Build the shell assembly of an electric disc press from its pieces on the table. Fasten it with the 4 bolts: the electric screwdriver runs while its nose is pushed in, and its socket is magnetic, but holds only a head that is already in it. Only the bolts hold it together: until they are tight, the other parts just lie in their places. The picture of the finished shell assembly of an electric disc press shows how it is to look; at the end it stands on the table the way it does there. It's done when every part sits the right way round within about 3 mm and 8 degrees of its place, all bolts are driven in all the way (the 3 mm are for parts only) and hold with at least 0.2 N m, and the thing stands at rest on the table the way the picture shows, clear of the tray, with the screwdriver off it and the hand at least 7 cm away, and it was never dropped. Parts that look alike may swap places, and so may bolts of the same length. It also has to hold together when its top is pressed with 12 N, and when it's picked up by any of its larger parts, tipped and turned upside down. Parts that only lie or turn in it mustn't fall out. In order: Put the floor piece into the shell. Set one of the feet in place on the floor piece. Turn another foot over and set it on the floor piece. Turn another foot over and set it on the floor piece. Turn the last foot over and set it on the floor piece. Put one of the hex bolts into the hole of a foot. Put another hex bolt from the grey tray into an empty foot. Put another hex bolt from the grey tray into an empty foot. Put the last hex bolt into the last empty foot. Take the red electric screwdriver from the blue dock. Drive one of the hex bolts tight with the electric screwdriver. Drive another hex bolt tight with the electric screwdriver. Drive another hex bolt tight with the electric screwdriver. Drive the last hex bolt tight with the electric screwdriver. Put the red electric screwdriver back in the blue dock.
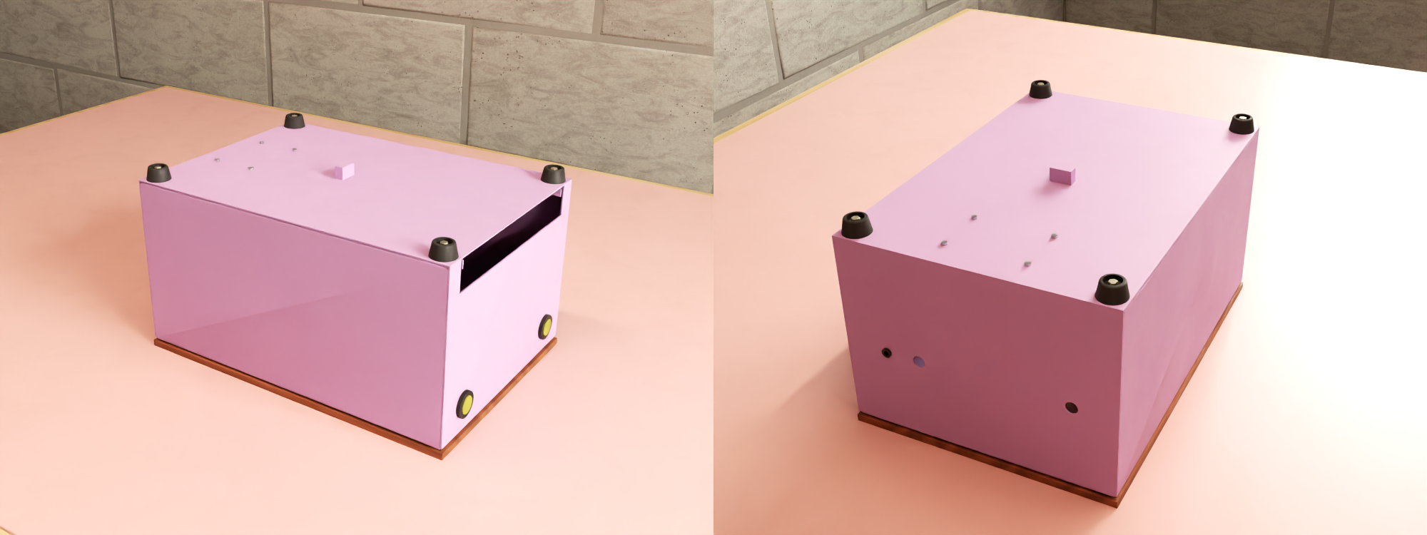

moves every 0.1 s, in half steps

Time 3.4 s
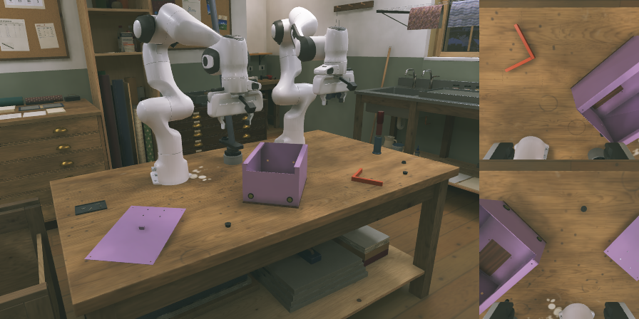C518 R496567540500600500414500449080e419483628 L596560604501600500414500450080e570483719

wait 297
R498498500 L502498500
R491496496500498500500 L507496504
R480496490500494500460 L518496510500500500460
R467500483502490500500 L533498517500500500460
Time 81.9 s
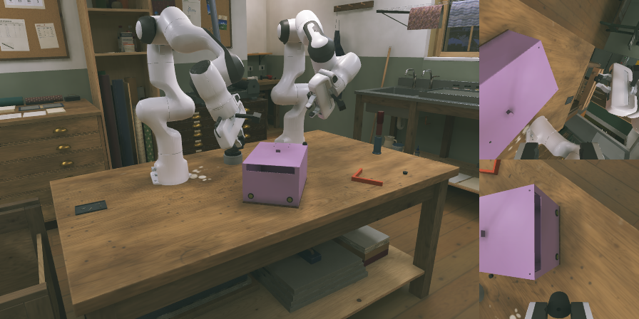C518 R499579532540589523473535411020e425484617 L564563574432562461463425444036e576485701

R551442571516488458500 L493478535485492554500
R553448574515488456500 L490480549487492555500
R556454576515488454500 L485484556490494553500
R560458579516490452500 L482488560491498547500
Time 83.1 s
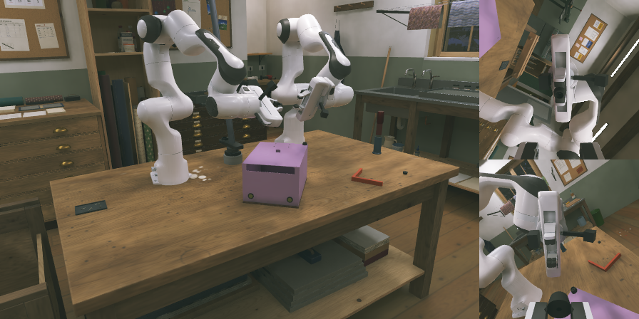C518 R539556582586507551540552424020e424483624 L555555593414500450525413457036e576483712

R542496537503500484500
R530498524
R518500512
R507502505
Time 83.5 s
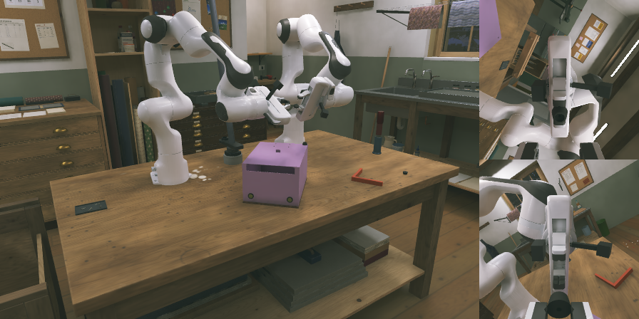C518 R545555587586501551544550425020e427484622 L555556594413500450525413457036e576483712

hold
hold
hold
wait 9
L496500499
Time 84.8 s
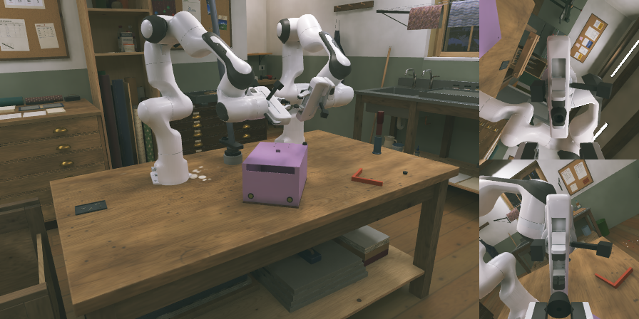C518 R545555588586501551544550425020e427484622 L555556594413500450525413457036e576483712

L491500494
L484502491
L476502485
L473500484
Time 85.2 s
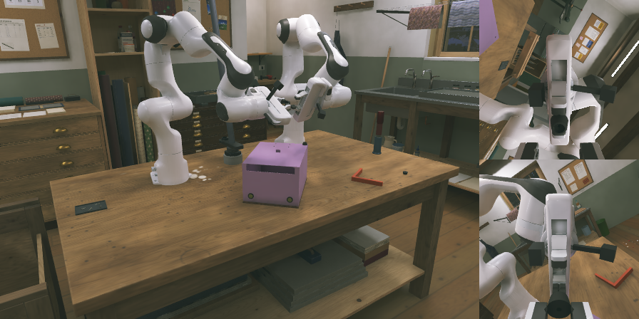C518 R545555588586501551544550425020e427484622 L552556592413500450525413457036e575483710

L473500484
L478502487
L484500491
L489498494
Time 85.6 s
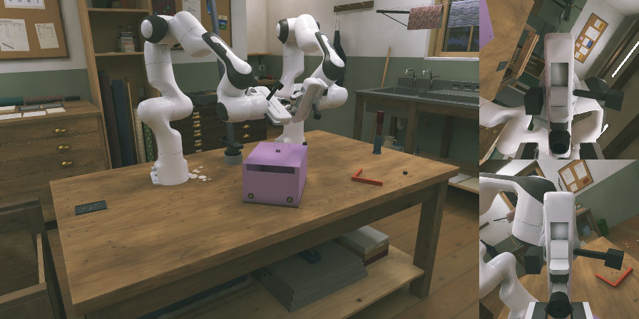C518 R545555588586501551544550425020e427484622 L547556589413500450525413457036e575483708

L493500496
L495500497
hold
hold
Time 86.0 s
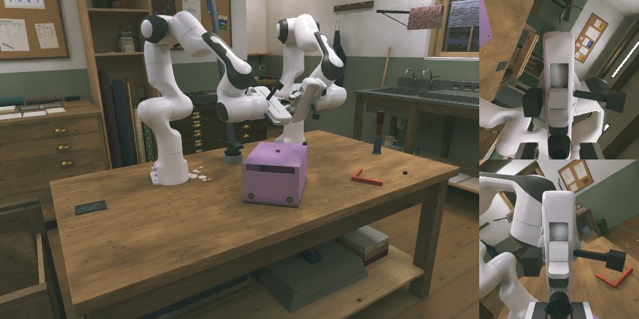C518 R545555588586501551544550425020e427484622 L546556588413500450525413457036e575483708

L500500500500500500496
hold
hold
L500500500500500500496
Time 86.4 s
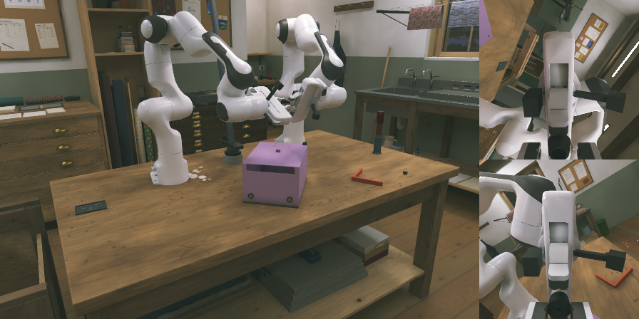C518 R545555588586501551544550425020e427484622 L546556588413500450525413457028e575483708

hold
L500500500500500500496
hold
L500500500500500500496
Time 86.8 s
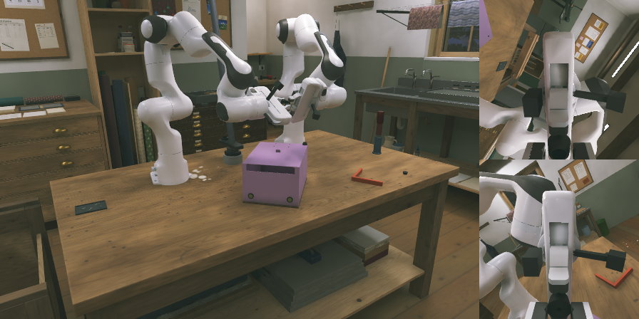C518 R545555588586501551544550425020e427484622 L546556588413500450525413457024e575483708

hold
L500500500500500500496
hold
L500500500500500500496
hold
L500500500500500500496
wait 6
R500500500500500500516
hold
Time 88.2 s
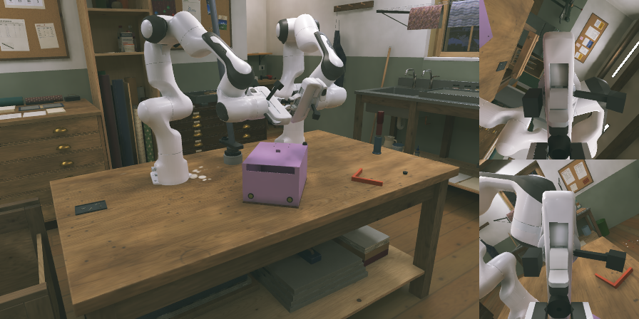C518 R545555588586501551544550425020e427484622 L546556588413500450525413457018e575483708

hold
hold
hold
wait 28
L500500498
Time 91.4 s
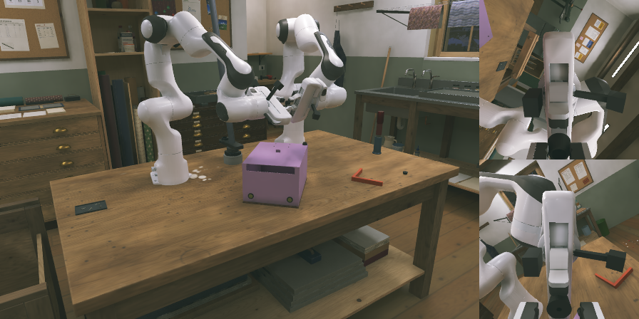C518 R545555588586501551544550425036e427484622 L546556588413500450525413457018e575483708

R493498496 L500498492
R484498491 L497494483503500496500
R471498484495500503500 L490492469506500489500
R458498477490500510500 L481490453510498482500
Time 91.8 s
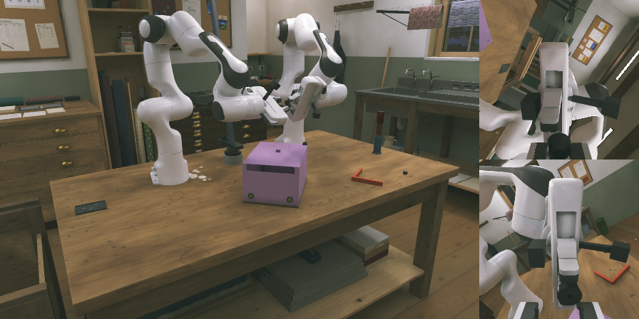C518 R542555586586502551543550425036e425483623 L545555584413504450522413455018e574484706

R441496470482500517500 L468488437516498473500
R427498467475498524500 L457486428521498465500
R419496466466496528500 L445490428525500458500
R414498463461494533500 L441494437526498452500
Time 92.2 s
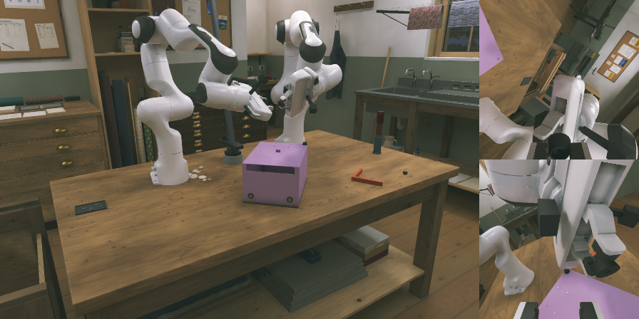C518 R525555578583528549536540416036e416483633 L535553569419537455497420440018e573485700

R410498460460492537500 L437502457526498450500
R408496459462492537500 L441510480526496450500
R406496461462492537500 L447522508526498450500
R405496463462490535500 L455528534524498452500
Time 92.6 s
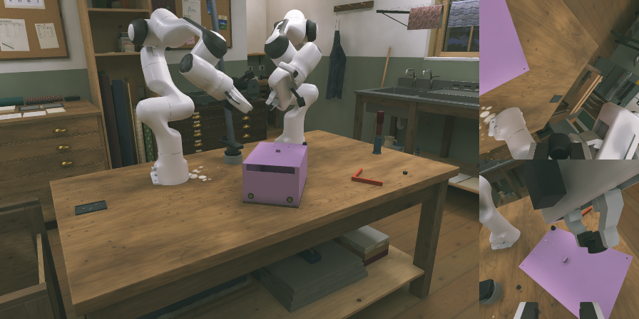C518 R505554570569561540532524408036e409486644 L524556566439571466472440425018e569486695

R407496463464488536500 L466538557521498455500
R408496461466488538500 L477544575520500459500
R408496461466486540500e507512536 L489548586522500463500
R408496461465486542500 L492550592521500465500
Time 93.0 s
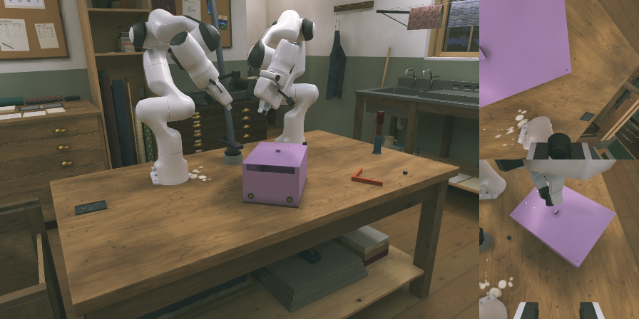C518 R485553562546585527536510407036e408488653 L519565583463590478458462417018e567485702

R411494464467484544500 L497552595519502467500
R415494465467484544500 L501554596518502469500
R421494468469484543500 L508556593518500471500
R430494472474484540500 L510558594518500473500
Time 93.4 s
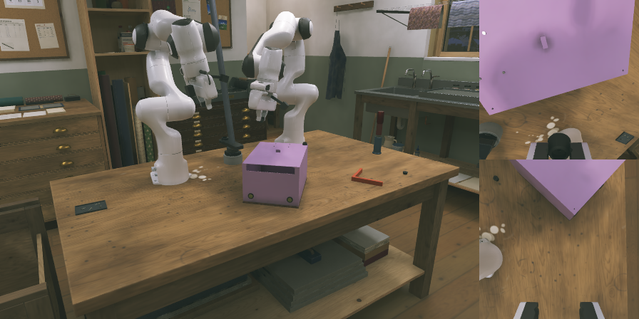C518 R467552555516598509545501411036e410490659 L520577603484598490452483414018e566484711

R445496477479488533500e517506518 L510560592515500476500
R459496482485490526500 L509562587514500478500
R472496488491494516500 L510566582512500482500
R483500493494498509500 L510568573509502487500
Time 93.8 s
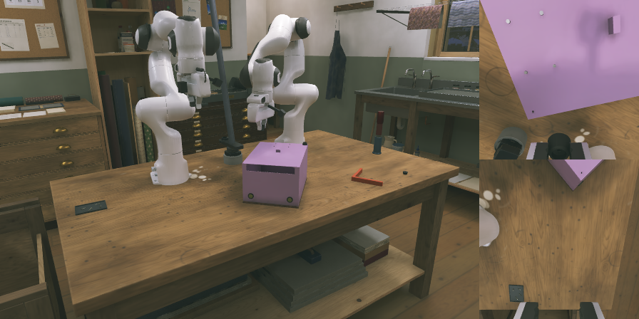C518 R459551552501600500550500414036e412491661 L522591621498600498451497413018e565483717

R493500496 L509562557505502493500
L506552542503500496500
L503536525
L504524513
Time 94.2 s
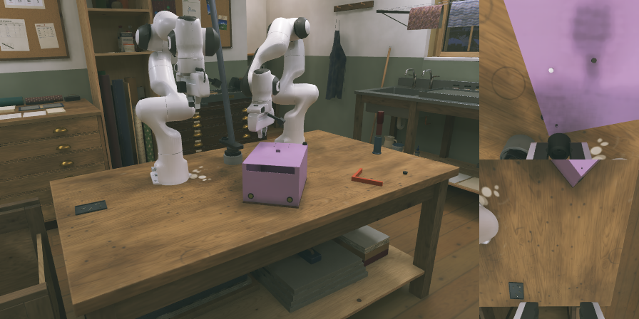C518 R459551551500600499550500414036e412492662 L523600628500600500451500413018e564484718

L501512504
hold
hold
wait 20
L500502500
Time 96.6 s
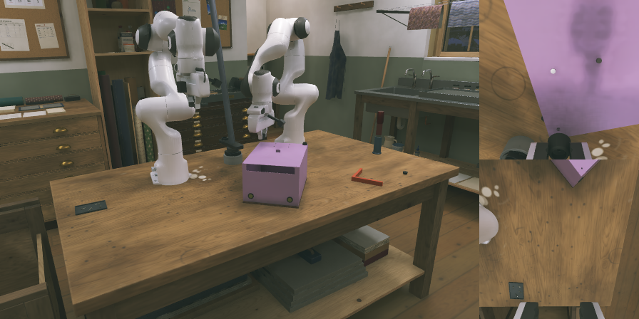C518 R459551551500600499550500414036e412492662 L524602629500600500451500413018e564484717

L500508500
L502512502
L502514502
L500512500
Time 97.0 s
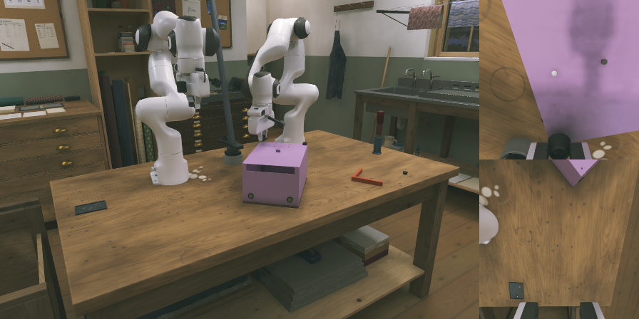C518 R459551551500600499550500414036e412492662 L524604629500600500451500413018e564484715

L500508498
L500506500
hold
L500502500
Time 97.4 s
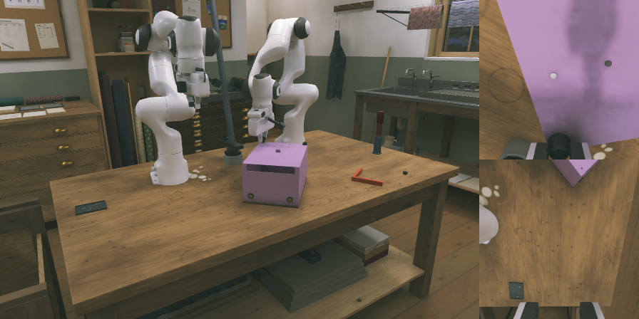C518 R459551551500600499550500414036e412492662 L524605629500600500451500413018e564484714

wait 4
L500500500500500500516
hold
hold
hold
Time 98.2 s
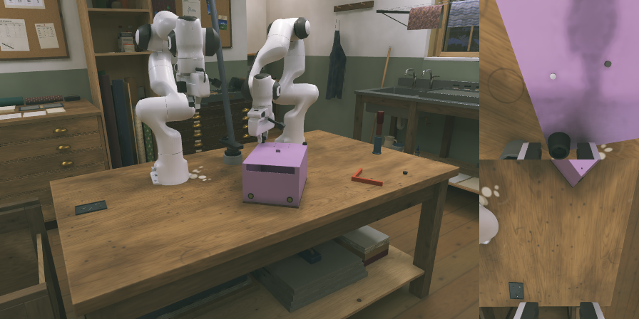C518 R459551551500600499550500414036e412492662 L524605629500600500451500413034e564484714

hold
L500496500
L498488500
L498476500
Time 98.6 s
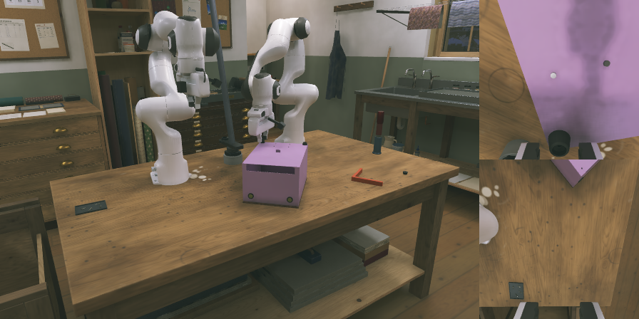C518 R459551551500600499550500414036e412492662 L524604629500600500451500413034e564484715

L500468502
L500468500
L500474500e511500516
L502486500
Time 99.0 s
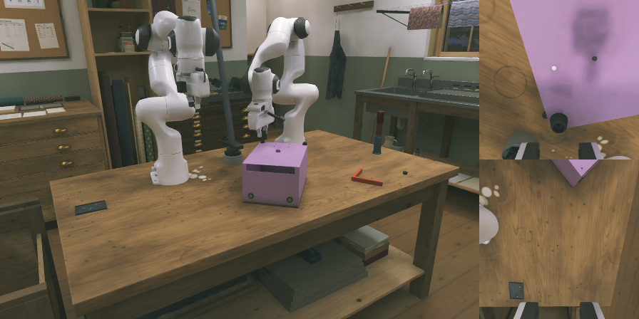C518 R459551551500600499550500414036e412492662 L524598629500600500451500413034e565483720

hold
hold
hold
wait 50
L502496498
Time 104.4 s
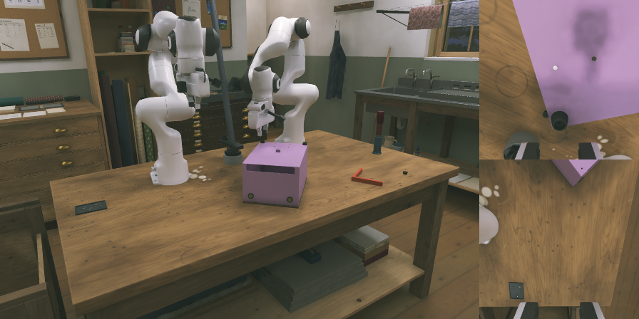C518 R459551551500600499550500414036e412492662 L524597629500600500451500413034e566483720

L505488497
L516480493
L529470487
L545462480500500500505
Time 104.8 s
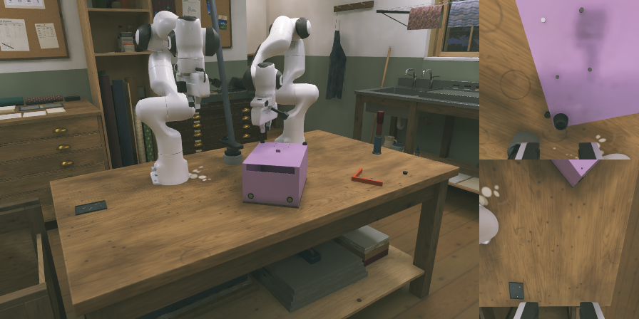C518 R459551551500600499550500414036e412492662 L528592627500600500450500413034e567484723

L562460476
L579464473
L589470471
L598478470500500500497
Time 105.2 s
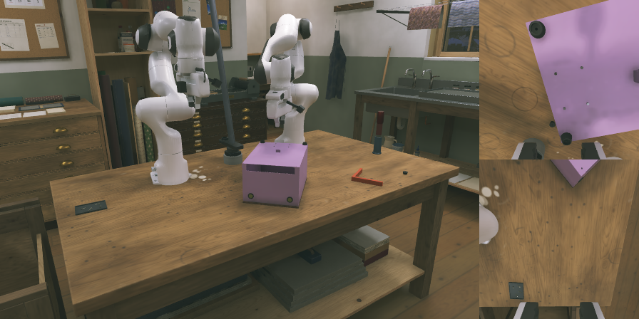C518 R459551551500600499550500414036e412492662 L546585621500600500450500413039e569484727

L602484471
L601490473500498498500
L601494475
L603496475
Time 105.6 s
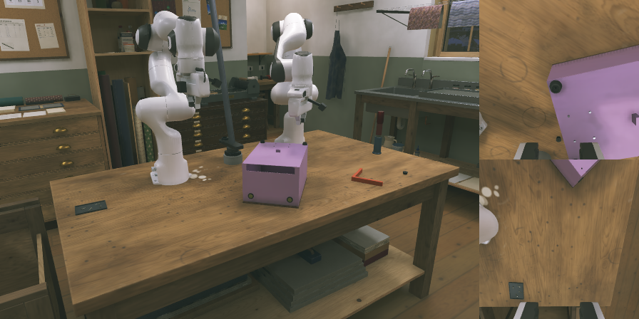C518 R459551551500600499550500414036e412492662 L567583616500600500451500413036e570484725

L604498478
L602500481
L601504483
L603506486
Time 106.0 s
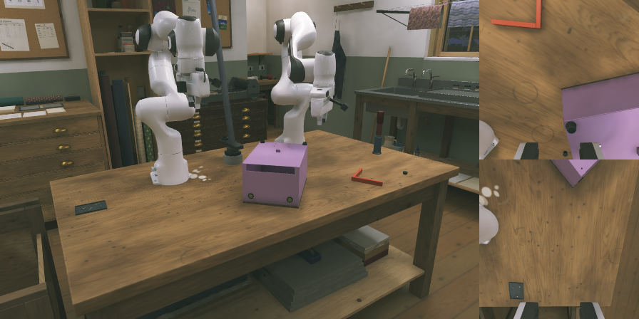C518 R459551551500600499550500414036e412492662 L589583612500600500450500413036e572483720

L602508488
L602510490
L602512492
L603514494
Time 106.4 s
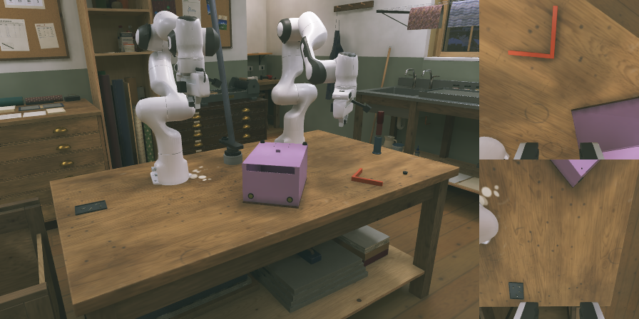C518 R459551551500600499550499414036e412492662 L609585610500600500451500413036e576483713

L604516498
L606520501
L604520502
L601524506
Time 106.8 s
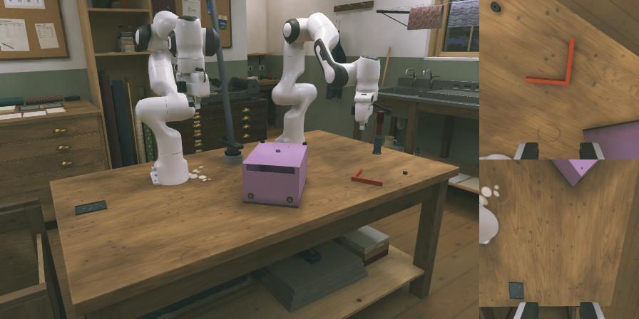C518 R459551551500600499550499414036e412492662 L634589610500600501451500413036e581484704

L602526508
L602532510
L600534512
L597540515
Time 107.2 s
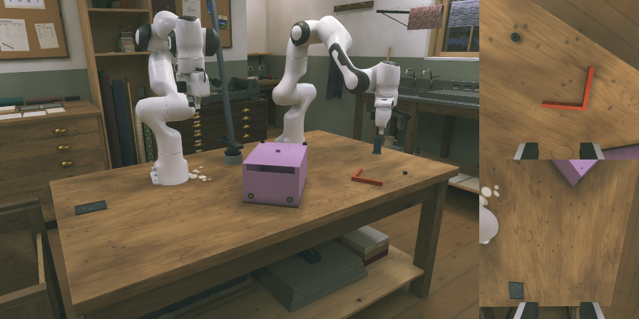C518 R459551551500600499550499414036e412492662 L655596612500600501450500413036e588488694

L595544517
L590552520
L583556523
L577564525
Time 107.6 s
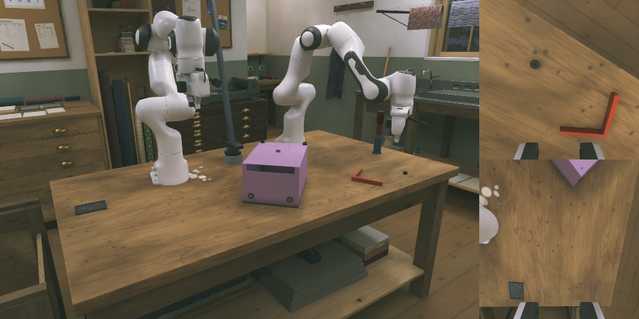C518 R459551551500600499550499414036e412492662 L674607617500600501451500413036e597493685

L569572524
L557582519
L546586517
L534584515
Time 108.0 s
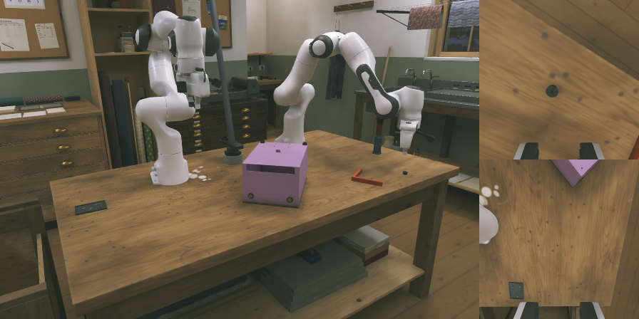C518 R459551551500600499550499414036e412492662 L686624622500600501451500413036e607502676

L522576511
L513560505e522534474
L508540502
L502520498
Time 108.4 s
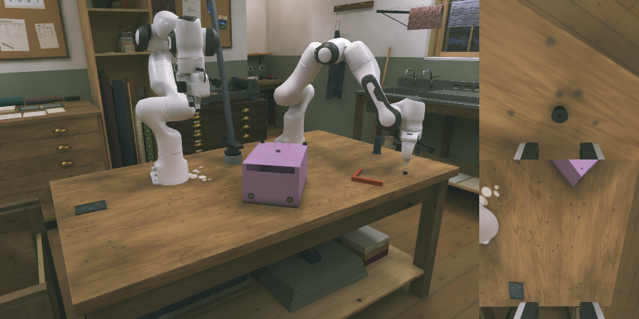C518 R459551551500600499550500414036e412492662 L689635623500600500451500413036e613510671

L500508500
hold
hold
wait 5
L500504500
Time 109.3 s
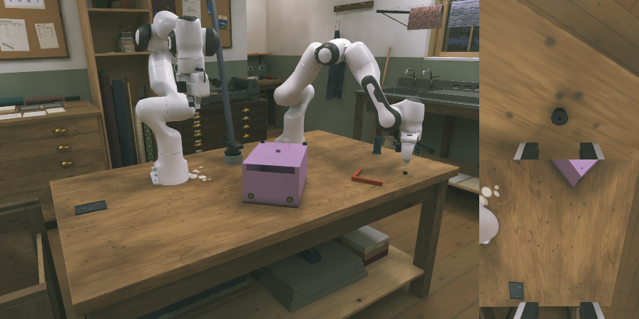C518 R459551551500600499550500414036e412492662 L689636623500600500451500413036e613510671

L500510500
L498522500
L498530500
L498534500
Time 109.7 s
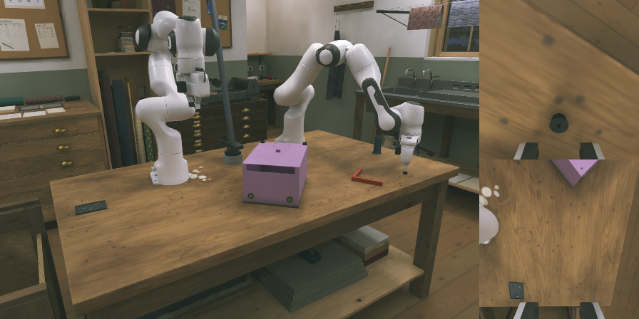C518 R459551551500600499550500414036e412492662 L689640622500600500451500413036e615512669

L500528500
L500520500
L502516500
L502510500
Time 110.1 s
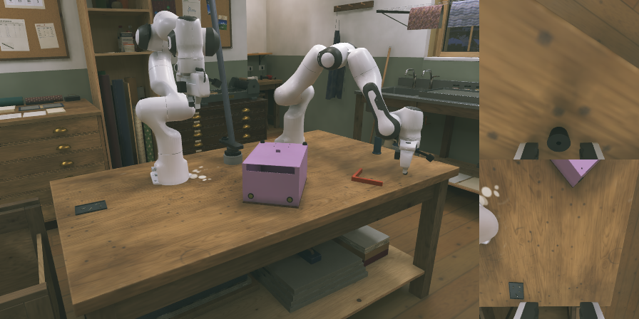C518 R459551551500600499550500414036e412492662 L689645622500600500451500413036e616515668

L500508500
hold
L498504500
L500502500
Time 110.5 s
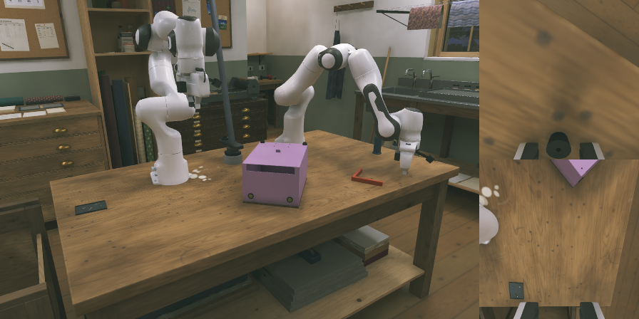C518 R459551551500600499550500414036e412492662 L689646622500600500451500413036e617516667

L500502500500500500496
hold
hold
L500500500500500500496
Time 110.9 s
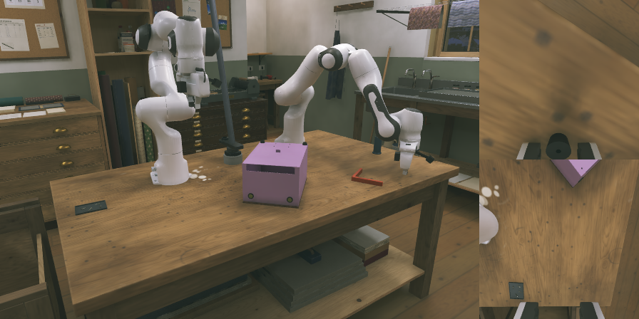C518 R459551551500600499550500414036e412492662 L689646622500600500451500413032e617516667

hold
L500500500500500500496
hold
L500500500500500500496
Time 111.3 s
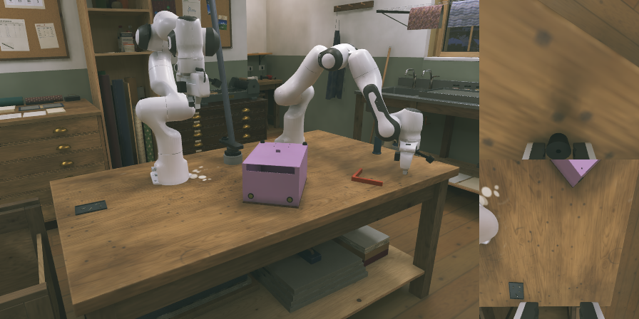C518 R459551551500600499550500414036e412492662 L689646622500600500451500413024e617516667

hold
L500500500500500500496
hold
L500500500500500500496
hold
L500498500500500500505
hold
L500500500
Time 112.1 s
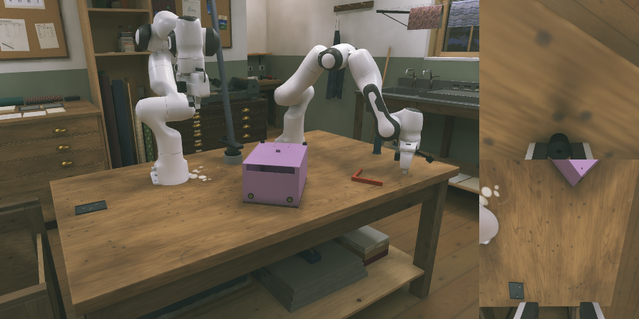C518 R459551551500600499550500414036e412492662 L689646622500600500451500413020e617516667

hold
hold
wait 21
L500496500
R504494501 L498488500
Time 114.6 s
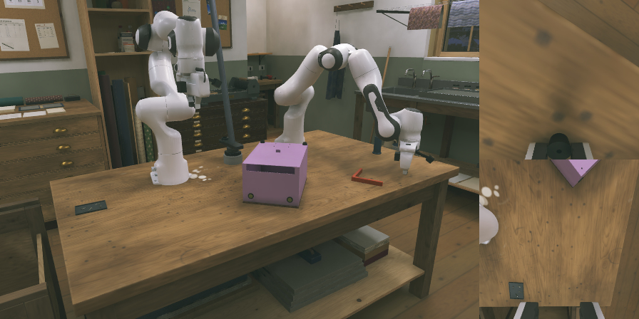C518 R459551551500600499550500414036e412492662 L689646622500600500451500413020e617516667

R507488504503500496500 L494476499
R517484505506502491500 L486462497500500502500
R525484509511506484500 L476446495497500504500
R536484513517510477500 L465430493494500509500
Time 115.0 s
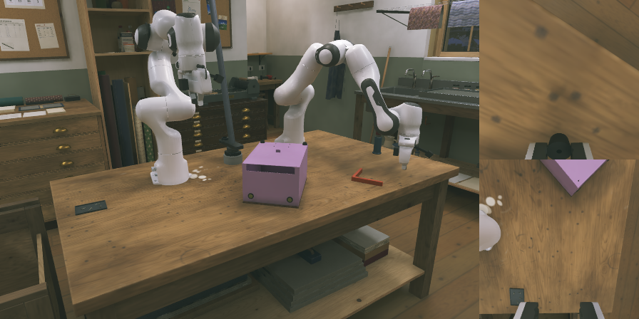C518 R462548552506600504549500413036e411491660 L686638622499600499451499413020e613510670

R546486515520512469500 L451422488493500515500
R557492519526514462500 L442422486489500522500
R565498523531516457500 L432426484487502526500
R572504527535516456500e494490476 L426430483484500529500
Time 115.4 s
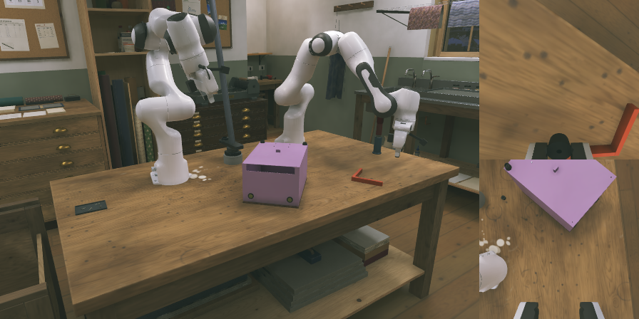C518 R472546556528594517541504409036e409489656 L676624620488599493451488413020e607500680

R576508529535516456500 L420432480484500531500
R582514530537514458500 L416434481484500531500
R584514531539514459500 L410434480484500529500
R588516532539512459500 L406438481484502529500
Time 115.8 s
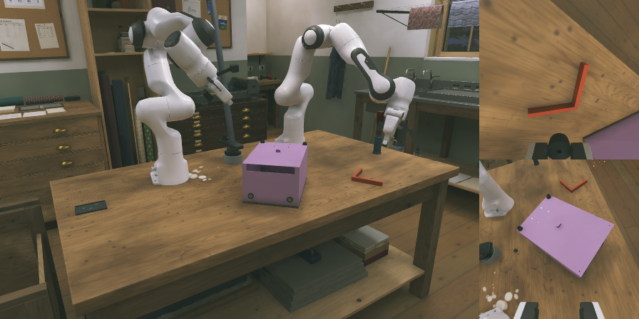C518 R491548563560571537533519408036e408487649 L656608615466592479457466416020e599492689

R588516532539512457500 L406440481484502529500
R587518536541510459500 L406442481484500529500
R583516533543510460500 L404444481484500527500
R583514533542508461500 L402446479484502527500
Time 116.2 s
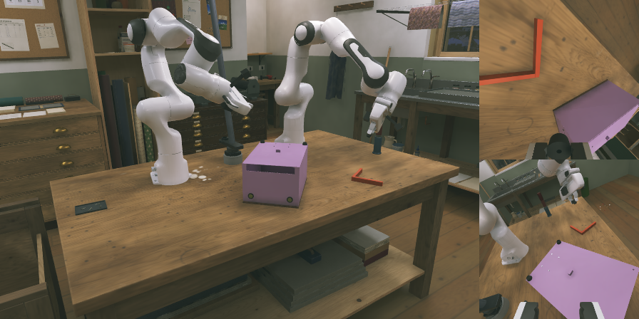C518 R510552570579538548535536414036e411484638 L636596611449580469465448422020e591488697

R581514532540506465500 L403446477484502527500
R577514534532504470500 L403448477484500527500
R569512532525504474500 L401448476485500526500
R560508528520502482500 L401452476487502526500
